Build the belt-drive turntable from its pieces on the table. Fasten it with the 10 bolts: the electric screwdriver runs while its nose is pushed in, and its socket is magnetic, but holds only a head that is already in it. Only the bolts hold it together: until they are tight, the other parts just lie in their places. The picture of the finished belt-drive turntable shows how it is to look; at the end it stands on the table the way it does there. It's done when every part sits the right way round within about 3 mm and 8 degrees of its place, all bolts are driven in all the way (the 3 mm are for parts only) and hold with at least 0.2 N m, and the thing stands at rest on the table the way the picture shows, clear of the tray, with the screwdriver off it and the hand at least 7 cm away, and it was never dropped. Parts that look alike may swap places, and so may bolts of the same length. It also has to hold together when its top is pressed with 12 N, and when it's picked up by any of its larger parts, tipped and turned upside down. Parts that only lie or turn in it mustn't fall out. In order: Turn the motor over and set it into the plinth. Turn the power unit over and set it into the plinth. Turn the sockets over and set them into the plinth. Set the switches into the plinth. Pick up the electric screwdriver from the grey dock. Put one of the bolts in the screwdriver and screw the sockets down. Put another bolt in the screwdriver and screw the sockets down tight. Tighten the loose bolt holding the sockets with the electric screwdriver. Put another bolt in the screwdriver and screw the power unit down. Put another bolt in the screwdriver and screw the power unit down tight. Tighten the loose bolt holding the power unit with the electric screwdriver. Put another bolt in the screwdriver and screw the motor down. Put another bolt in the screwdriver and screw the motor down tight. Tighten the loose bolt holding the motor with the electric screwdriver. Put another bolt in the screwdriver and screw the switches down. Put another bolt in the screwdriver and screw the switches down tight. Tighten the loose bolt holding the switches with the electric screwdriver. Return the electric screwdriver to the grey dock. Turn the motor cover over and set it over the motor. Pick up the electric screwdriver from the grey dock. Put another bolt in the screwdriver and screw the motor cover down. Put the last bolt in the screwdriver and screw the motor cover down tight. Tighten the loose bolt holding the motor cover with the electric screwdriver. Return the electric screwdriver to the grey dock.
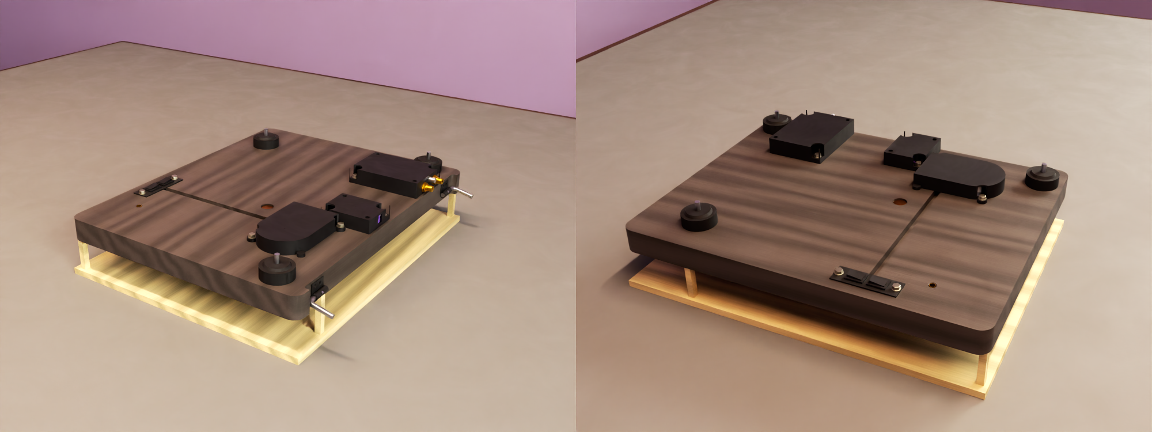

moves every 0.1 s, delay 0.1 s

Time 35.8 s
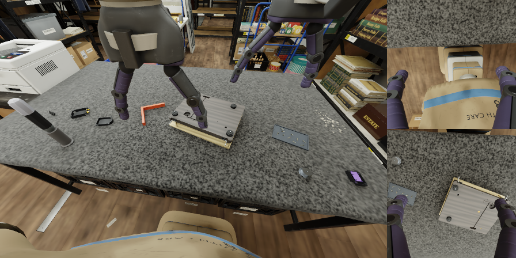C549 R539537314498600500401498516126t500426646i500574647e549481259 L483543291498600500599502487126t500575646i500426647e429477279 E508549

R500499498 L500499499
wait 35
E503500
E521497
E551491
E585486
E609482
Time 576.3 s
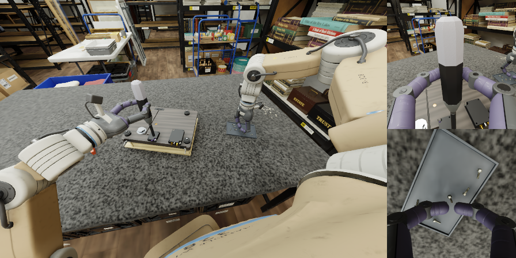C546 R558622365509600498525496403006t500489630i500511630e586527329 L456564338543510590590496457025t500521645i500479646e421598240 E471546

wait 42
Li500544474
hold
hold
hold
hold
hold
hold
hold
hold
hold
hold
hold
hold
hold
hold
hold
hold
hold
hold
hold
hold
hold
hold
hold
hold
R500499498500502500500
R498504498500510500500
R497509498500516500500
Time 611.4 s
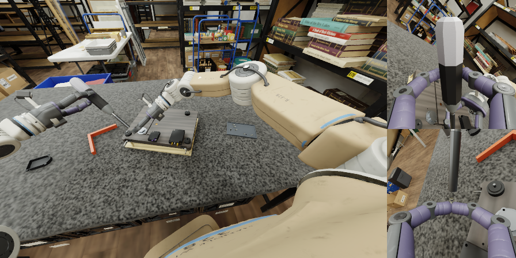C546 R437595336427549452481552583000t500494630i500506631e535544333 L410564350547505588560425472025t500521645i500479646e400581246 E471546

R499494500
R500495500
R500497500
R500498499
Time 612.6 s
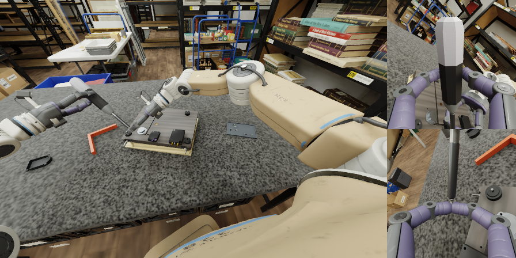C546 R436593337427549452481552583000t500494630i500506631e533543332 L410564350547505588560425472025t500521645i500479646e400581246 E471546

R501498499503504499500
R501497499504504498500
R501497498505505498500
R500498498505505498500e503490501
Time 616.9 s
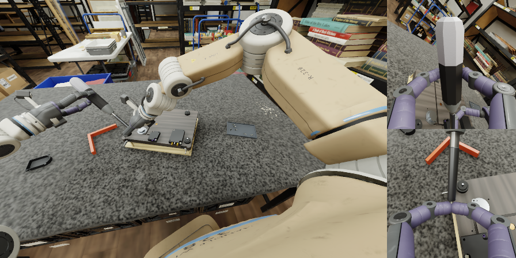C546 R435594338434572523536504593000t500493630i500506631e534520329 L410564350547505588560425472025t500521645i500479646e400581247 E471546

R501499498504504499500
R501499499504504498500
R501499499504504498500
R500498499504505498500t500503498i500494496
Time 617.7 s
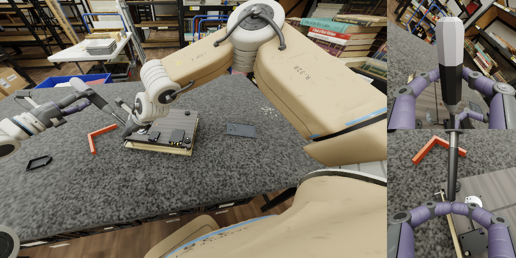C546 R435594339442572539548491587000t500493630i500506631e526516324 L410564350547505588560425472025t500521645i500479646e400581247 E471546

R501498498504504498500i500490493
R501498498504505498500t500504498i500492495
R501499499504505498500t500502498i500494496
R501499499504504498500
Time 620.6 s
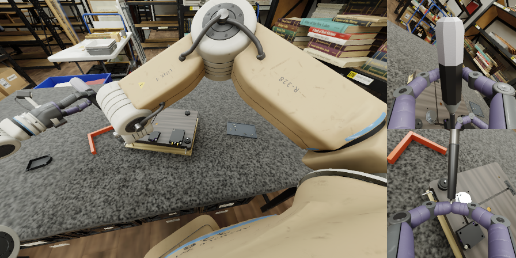C546 R436595339457566561562472573000t500493630i500506631e510516312 L410564350547505588560425472025t500521645i500479646e400581247 E471546

R505504497i500497498
R505504497
R504502497
hold
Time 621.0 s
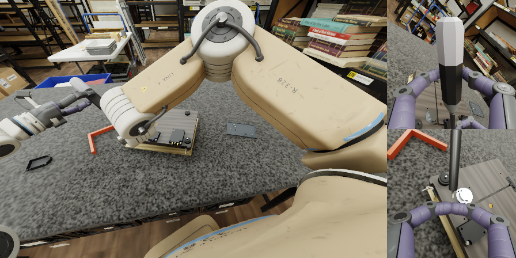C546 R437597338457566561562472573000t500494630i500505630e510517313 L410564350547505588560425472025t500521645i500479646e400581247 E471546

hold
hold
hold
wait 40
R504496497t500501499i500498499 L506497499501500503500
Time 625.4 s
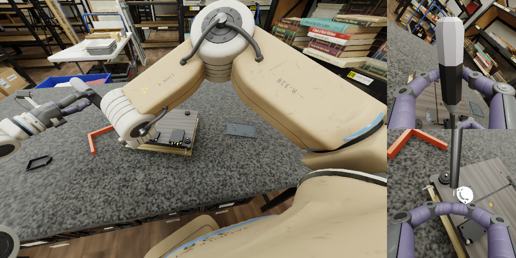C546 R437597338458567561562472573000t500494630i500505630e510517313 L410564350547505588560425472025t500521645i500479646e400581247 E471546

R507491493t500498500i500502500 L513495500502500508500
R511485490499501501500t500495500i500505500 L522494502503499513500
R517481487498504502500i500506501e506484496 L529493503505498518500
R524485495494513506500 L534493502506498521500
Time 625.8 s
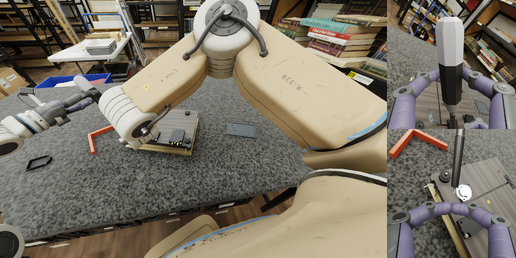C546 R439595336457567561562472573000t500493630i500505630e511514312 L413564350546507588566431471025t500521645i500479646e402583247 E471546

R530494510488526511500e510493505 L537493500507499521500
R534501522484535515500e512495509 L539493500508500520500i500544472
R536504525482539517500e515494509 L542493499509502519500
R538505525482541518500 L544493497510503519500
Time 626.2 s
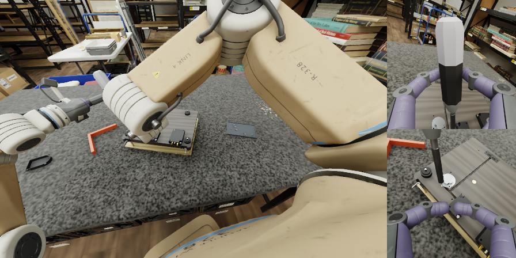C546 R450590337466570563582490556005t500489630i500510631e516509314 L427562352541512590584457467025t500521645i500479646e409587248 E471546

R538504524484541518500e520502515 L545494495510503517500
R539504523485541518500e520497512 L541496494509503514500
R539505521486542518500 L531503494506503510500
R539505520487542517500 L518507495504503506500i500544473
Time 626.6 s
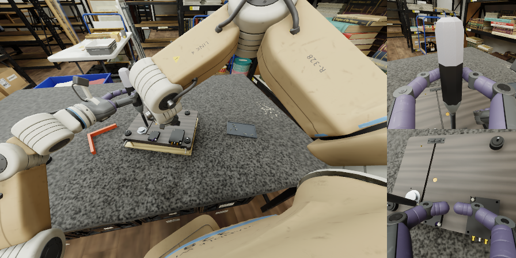C546 R469593350485580559596527489005t500489630i500511631e525507319 L447560350542510590591489459025t500521645i500480646e417591247 E471546

R539507518488541516500 L506510498t500471486
R539507516489542517500 L501507499
R540506515489543516500e527502510
R539506513490543515500
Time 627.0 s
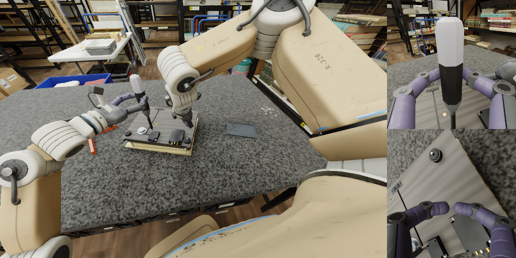C546 R488597359497587548558541430005t500489630i500511631e538511327 L452565349544509590590496457025t500521645i500480646e419594245 E471546

R539506512491544515500e528506509
R540507511491544514500
R540507510491544513500
R539507508492543512500
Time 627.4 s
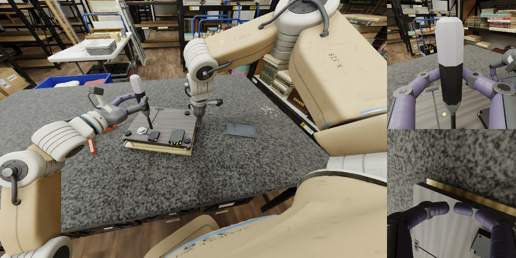C546 R507601364504594534492535407005t500489630i500511631e551513330 L452565349544509590590496457025t500521645i500480646e419594245 E471546

R540507507492544511500
R540508506492544510500e527506501
R540508505492545510500 L500498498500499500500
R539507504492546509500 L499498498
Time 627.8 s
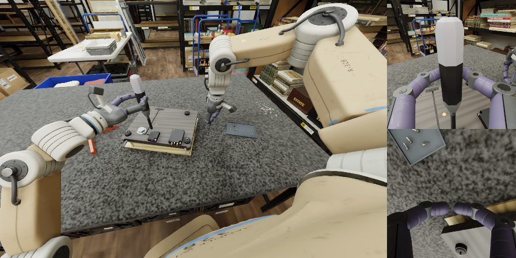C546 R523605366505598521436519425005t500489630i500511631e565517332 L452565349544509590590496457025t500521645i500480646e419594245 E471546

R537508503492545508500e523512499
R538509503492546507500
R537508501492545506500
R536509500491544505500
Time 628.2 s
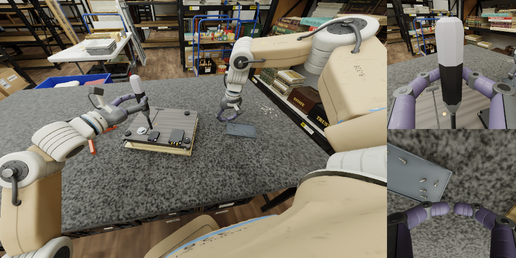C546 R542610367499600505400500492005t500489630i500511631e578522331 L452565349543509590590496457025t500521645i500480646e419594244 E471546

R532509500492542504500
R524513499494531503500
R512516499497515501500
R503515499499505500500
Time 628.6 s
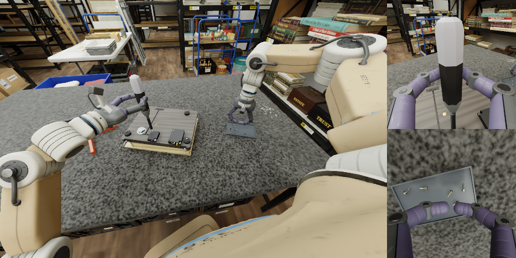C546 R555616366492600495413496550005t500489630i500511631e587529329 L451565349543509590590496457025t500521645i500480646e419594244 E471546

R500511499
R500506499
hold
hold
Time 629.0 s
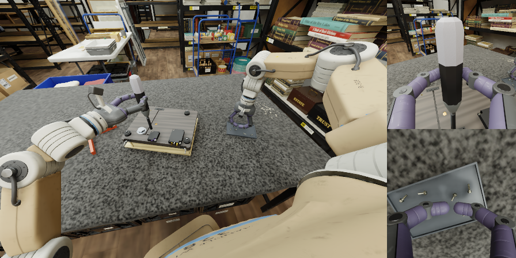C546 R556621366492600494416496554005t500489630i500511631e586532329 L451565349543509590590496457025t500521645i500480646e419594244 E471546

R499498498
hold
hold
hold
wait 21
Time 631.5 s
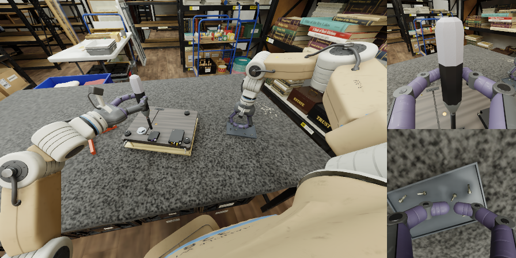C546 R556622366492600495416496554005t500489630i500511631e586532329 L451565349543509590590496457025t500521645i500480646e419594244 E471546

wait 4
L500499498
L499502498
L499505499
L498505499
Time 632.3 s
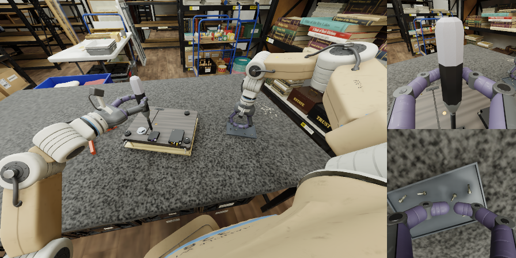C546 R556622366492600495416496554005t500489630i500511631e586532329 L451566349543509590590496457025t500521645i500480646e419595244 E471546

L499503498
L499501498
hold
hold
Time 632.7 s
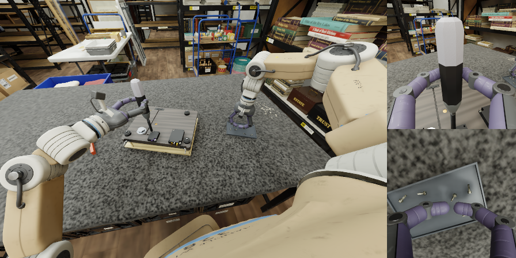C546 R556622366492600495416496554005t500489630i500511631e586532329 L451568349543509590590496457025t500521645i500480646e419596243 E471546

hold
hold
hold
hold
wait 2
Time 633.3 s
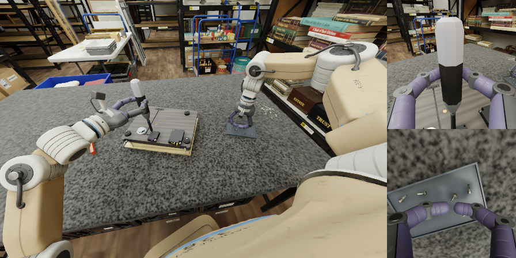C546 R556622367492600495416496554005t500489630i500511631e586532329 L451568349543509590590496457025t500521645i500480646e419596243 E471546

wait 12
L500499498
hold
L500499499
hold
L499499498
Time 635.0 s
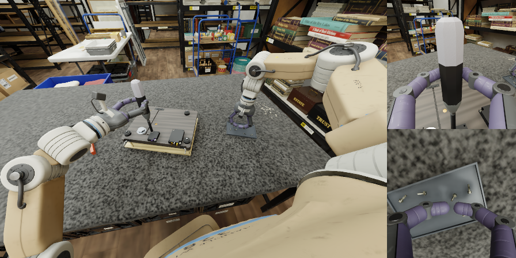C546 R556622367492600495416496554005t500489630i500511631e586532329 L451569349543509590590496457025t500521645i500480646e419596243 E471546

hold
hold
L500499499
hold
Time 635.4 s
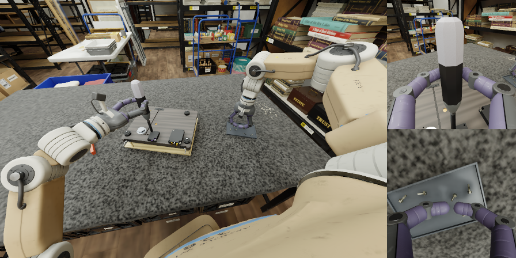C546 R556622367492600495416496554005t500489630i500511631e586532329 L451569349543509590590496457025t500521645i500480646e419596242 E471546

L500499498
L500499498
L500499498
L500499498
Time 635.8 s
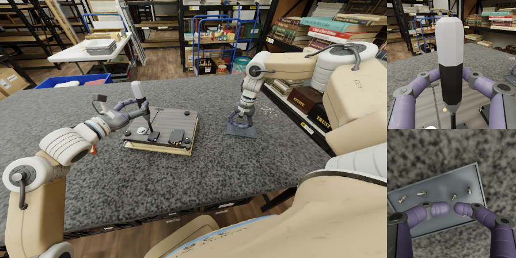C546 R556622367492600495416496554005t500489630i500511631e586532329 L451570349543509590590496457025t500521645i500480646e419596242 E471546

L499500498
hold
L500499499
L500499499
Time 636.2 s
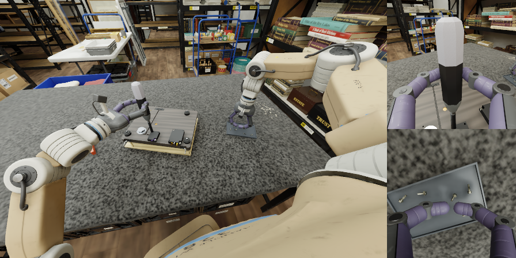C546 R556622367492600495416496554005t500489630i500511631e586532330 L451570349543509590590496457025t500521645i500480646e420597242 E471546

L500500498
L500498498
hold
hold
hold
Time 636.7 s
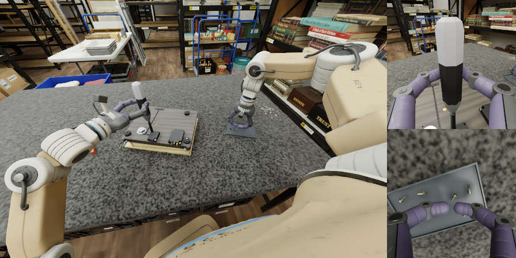C546 R556622367492600495416496554005t500489630i500511631e586532330 L451570349543509590590496457025t500521645i500480646e420597242 E471546

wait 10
L499499498
L499501498
L499502499
L500502499
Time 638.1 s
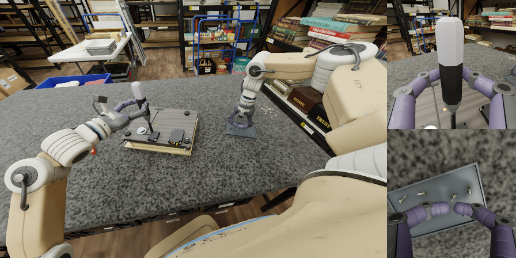C546 R556622367492600495416496554005t500489630i500511631e586532330 L451570349543509590590496457025t500521645i500480646e420597242 E471546

L500502499
L500503498
hold
hold
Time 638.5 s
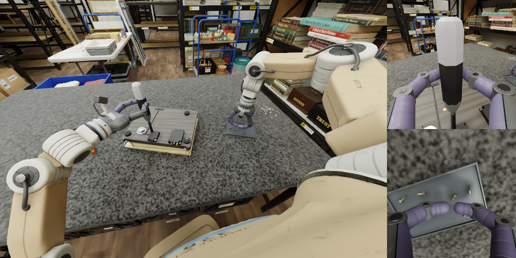C546 R556622367492600495416496554005t500489630i500511631e586532330 L451571349543508590590496457025t500521645i500480646e420597242 E471546

L500503499
hold
hold
L499503498
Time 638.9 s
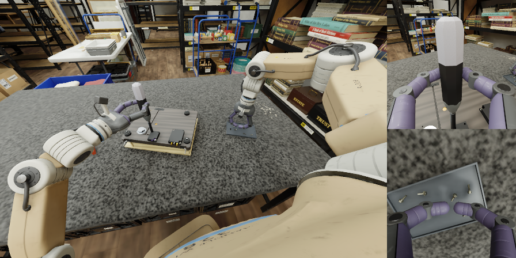C546 R556622367492600495416496554005t500489630i500511631e586532330 L451571349543508590590496457025t500521645i500480646e420597241 E471546

hold
hold
L500503499
hold
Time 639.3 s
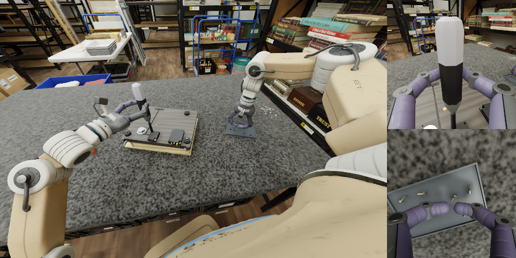C546 R556622367492600495416496554005t500489630i500511631e586532330 L451571349543508590590496457025t500521645i500480646e420597241 E471546

hold
hold
L500503499
hold
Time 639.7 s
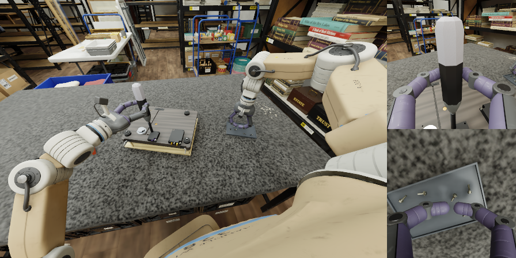C546 R555622367492600495416496554005t500489630i500511631e586532330 L451572349543508590590496457025t500521645i500480646e420597241 E471546

L500503498
hold
hold
L500503499
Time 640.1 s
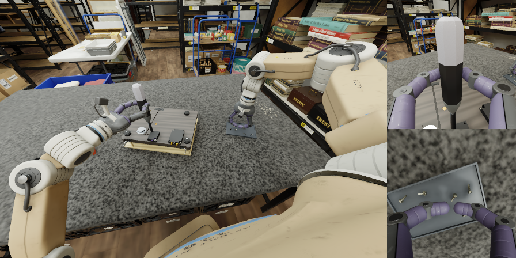C546 R555622367492600495416496554005t500489630i500511631e586532330 L451572349543508590590496457025t500521645i500480646e420598241 E471546

hold
hold
L499503498
hold
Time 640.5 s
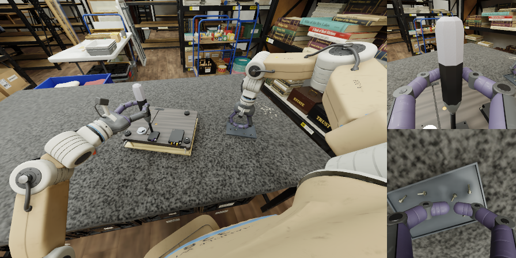C546 R555622367492600495416496554005t500489630i500511631e586532330 L451572350543508590590496457025t500521645i500480646e420598241 E471546

L500503499
L500503499
hold
hold
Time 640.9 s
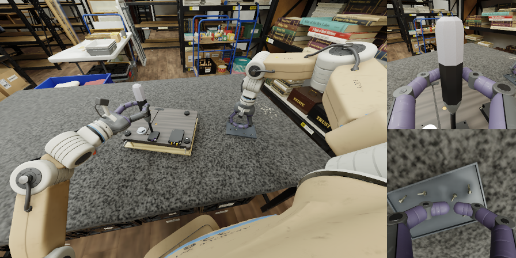C546 R555622367492600495416496554005t500489630i500511631e586532330 L451572350543508590590496457025t500521645i500480646e420598241 E471546

hold
L500503499
hold
hold
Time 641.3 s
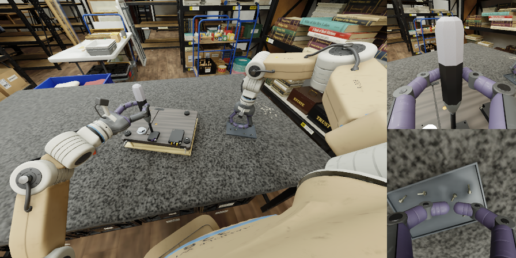C546 R555622367492600495416496554005t500489630i500511631e586532330 L451572350543508590590496457025t500521645i500480646e420598241 E471546

L499503498
L500503498t500468484i500540477
Li500536482
hold
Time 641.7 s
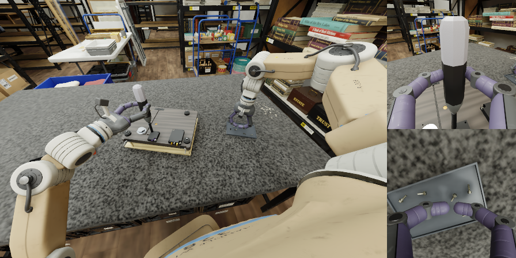C546 R556622367492600495416496554005t500489630i500511631e586532330 L451573350542508590591496458025t500525647i500484643e420598241 E471546

Lt500468484i500541477
L499504499t500470485i500543474
hold
L500503499
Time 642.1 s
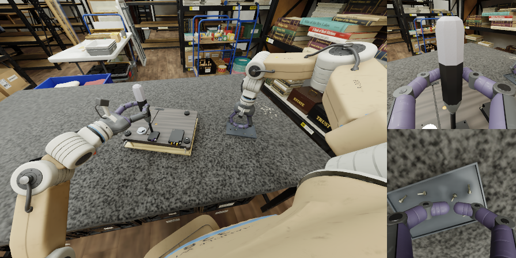C546 R555622367492600495416496554005t500489630i500511631e586532330 L451573349543508590590496457025t500521645i500480646e420598241 E471546

hold
hold
hold
hold
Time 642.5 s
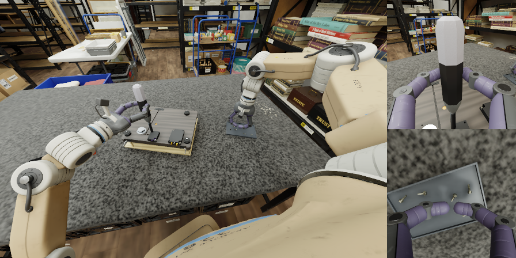C546 R555622367492600495416496554005t500489630i500511631e586532330 L451573350543508590590496457025t500521645i500480646e420598241 E471546

hold
Le516501504
hold
hold
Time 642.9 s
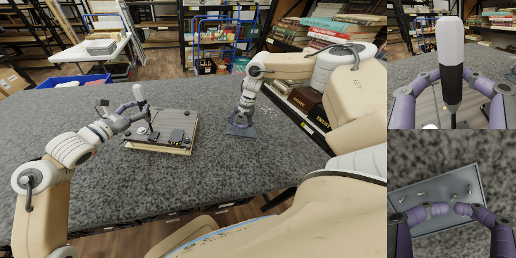C546 R555622367492600495416496554005t500489630i500511631e586532330 L451573350543508590590496457025t500521645i500480646e423598241 E471546

hold
hold
hold
hold
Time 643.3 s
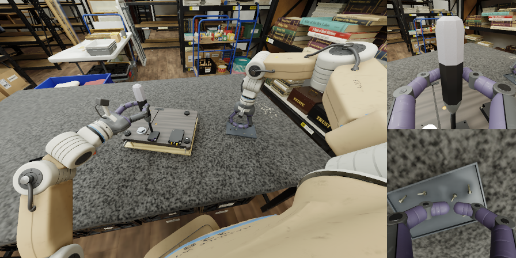C546 R555621367492600495416496554005t500489630i500511631e586532330 L451573350543508590590496457025t500521645i500480646e424598242 E471546

hold
hold
hold
hold
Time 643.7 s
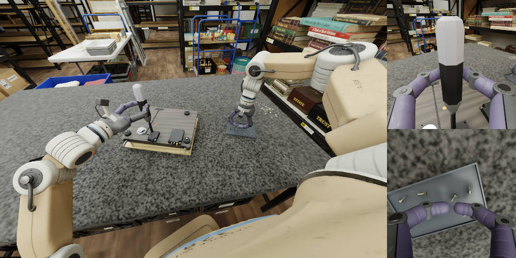C546 R555621367492600495416496554005t500489630i500511631e586532330 L451573350543508590590496457025t500521645i500480646e424598242 E471546

hold
hold
hold
L499501498
